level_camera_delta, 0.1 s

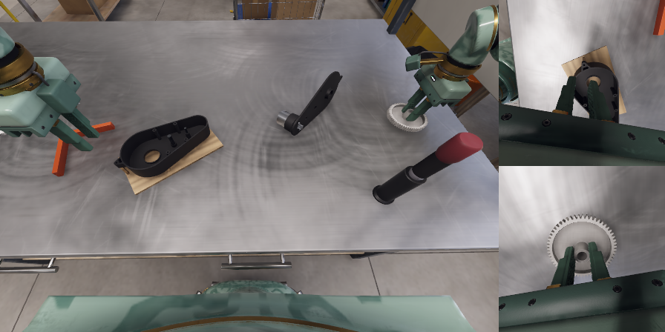R 444 389 395, 0 100 1, 1 -1 100, 21. L -299 282 221, 1 100 0, 1 0 100, 20. Base. Head 0 60. Camera 1194, 0 87 50, 100 0 0

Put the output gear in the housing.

R500494501500500500479 E499499
